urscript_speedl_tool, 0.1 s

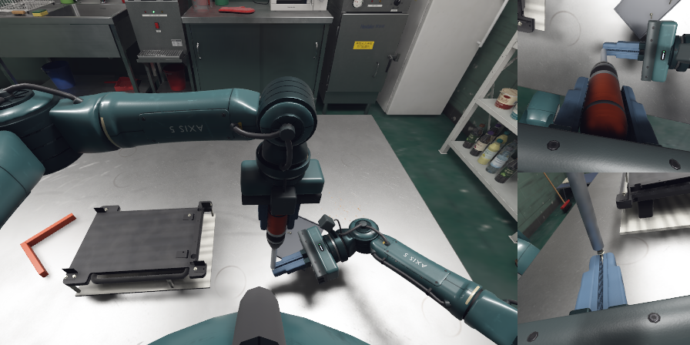R 42 542 251, -93 26 -25, -26 0 97, 2. L 31 352 247, 0 100 0, 100 0 3, 34. Base. Head 0 44. Camera 1376, 0 69 72, 100 0 0

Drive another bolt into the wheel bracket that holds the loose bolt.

speedl(in_tool([0.000, 0.000, 0.000, 0.00, 0.00, 0.00]), a=5) # right
rq_move(245) # right
speedl(in_tool([-0.003, 0.004, 0.018, 0.00, 0.00, 0.00]), a=5) # left
rq_move(199) # left
set_base([0.000, 0.000, 0.00])
set_head([0.00, 0.00])
